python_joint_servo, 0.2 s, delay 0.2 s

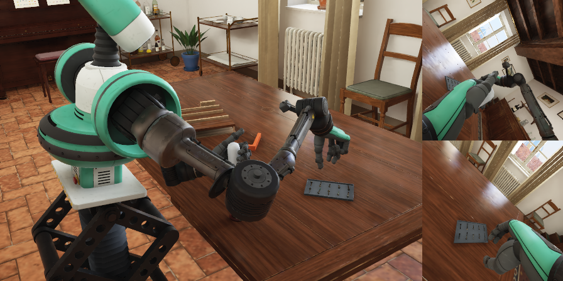R joints 48 61 -36 106 57 -69 23, 560 -286 153, 0 1 -100, 98 17 1, 36, tips 14 21 124, 23 72 126, 6 72 126, -10 40 66, -21 39 59. L joints 43 8 -97 110 114 68 2, 319 -236 215, 31 -93 20, -94 -33 -6, 0, tips 66 -95 79, 22 -56 91, 5 -50 88, -12 -48 84, -30 -56 83. Torso joints 229. Base. Camera -230 -1033 706, 44 79 -41, 86 -50 -4
right.servo_j([0.845, 1.057, -0.627, 1.849, 0.992, -1.203, 0.402])
right.gripper.move(0.036)
right.move_thumb(0.014, 0.021, 0.124)
right.move_index(0.023, 0.072, 0.126)
right.move_middle(0.006, 0.072, 0.126)
right.move_ring(-0.010, 0.040, 0.066)
right.move_little(-0.021, 0.039, 0.059)
left.servo_j([0.750, 0.140, -1.688, 1.921, 1.985, 1.181, 0.040])
left.gripper.move(0.000)
left.move_thumb(0.066, -0.095, 0.079)
left.move_index(0.022, -0.056, 0.091)
left.move_middle(0.005, -0.050, 0.088)
left.move_ring(-0.012, -0.048, 0.084)
left.move_little(-0.030, -0.056, 0.083)
torso.move(0.229)
base.move(0.000, 0.000, 0.000)

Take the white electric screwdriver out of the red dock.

right.servo_j([0.844, 1.058, -0.627, 1.852, 0.991, -1.203, 0.404])
right.move_thumb(0.015, 0.021, 0.124)
right.move_ring(-0.010, 0.041, 0.066)
right.move_little(-0.022, 0.039, 0.059)
left.servo_j([0.751, 0.140, -1.681, 1.937, 2.002, 1.182, 0.015])
left.move_thumb(0.064, -0.095, 0.080)
left.move_index(0.022, -0.053, 0.087)
left.move_middle(0.005, -0.047, 0.082)
left.move_ring(-0.012, -0.045, 0.080)
left.move_little(-0.029, -0.053, 0.082)
